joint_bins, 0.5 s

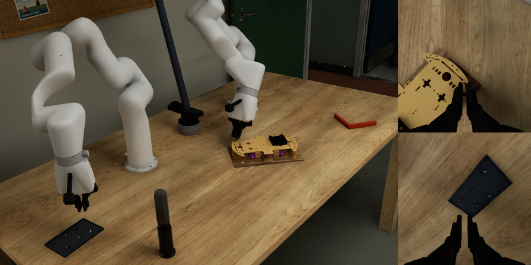R joints 30 -31 -91 135 -39 55 9, 239 -697 107, -2 4 -100, -69 -73 -2, 10. L joints 148 41 -95 150 94 53 74, 287 -16 85, 1 -48 -87, -100 -1 -1, 6. Camera 1227 -1187 815, -63 64 -44, 73 68 -6

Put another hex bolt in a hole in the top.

171 121 77 118 111 113 138 29 128 128 128 128 128 128 128 0
